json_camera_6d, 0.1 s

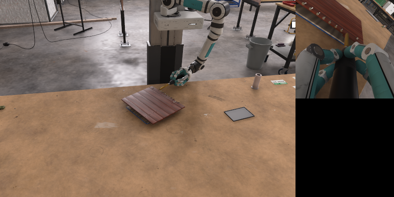R 185 -122 1618, -76 52 -39, -55 -19 82, 27, tips 0 -20 146, 17 -12 146, 16 16 146, -9 20 146, -21 -2 145. Base. Camera 864, 0 -83 -56
{"arm": {"position": [0.185, -0.122, 1.618], "rotation": [-0.349, -0.836, -0.424, -0.547, -0.186, 0.816], "gripper": 0.027, "thumb": [0.000, -0.020, 0.146], "index": [0.017, -0.012, 0.146], "middle": [0.016, 0.016, 0.146], "ring": [-0.009, 0.020, 0.146], "little": [-0.021, -0.002, 0.145]}, "base": [0.000, 0.000, 0.000]}

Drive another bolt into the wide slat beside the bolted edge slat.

{"arm": {"position": [0.200, -0.131, 1.626], "rotation": [-0.350, -0.835, -0.424, -0.546, -0.186, 0.817], "gripper": 0.013, "thumb": [-0.001, 0.004, 0.131], "index": [-0.012, 0.005, 0.124], "middle": [-0.006, -0.010, 0.123], "ring": [0.007, -0.009, 0.122], "little": [0.012, 0.003, 0.121]}, "base": [0.000, 0.000, 0.000]}
